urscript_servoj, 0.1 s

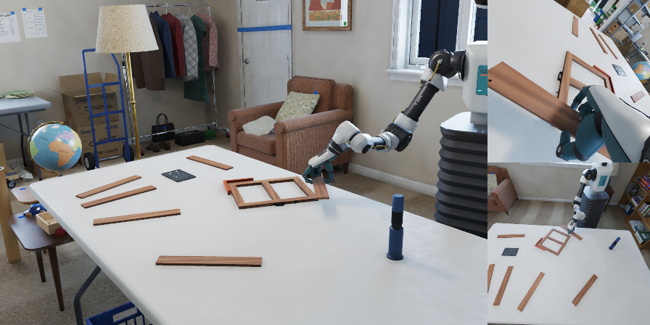R joints 17 24 88 -6 -80 52, 494 -466 64, 0 0 -100, 59 -81 0, 25, tips 16 20 106, 17 75 107, 6 45 63, -10 43 56, -22 42 51. Torso joints 345. Base. Camera 2000 432 692, -73 -62 -29, -63 77 -4
servoj([0.2951, 0.4188, 1.5345, -0.0998, -1.3940, 0.9155])
rq_move(189)
set_thumb([0.016, 0.020, 0.106])
set_index([0.017, 0.075, 0.107])
set_middle([0.006, 0.045, 0.063])
set_ring([-0.010, 0.043, 0.056])
set_little([-0.022, 0.042, 0.051])
set_torso([0.345])
set_base([0.000, 0.000, 0.0000])

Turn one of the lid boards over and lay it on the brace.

servoj([0.2727, 0.4554, 1.5369, -0.1185, -1.4617, 1.0656])
rq_move(229)
set_thumb([0.017, 0.030, 0.104])
set_index([0.018, 0.065, 0.104])
set_little([-0.021, 0.041, 0.051])
set_base([0.000, 0.000, -0.0001])
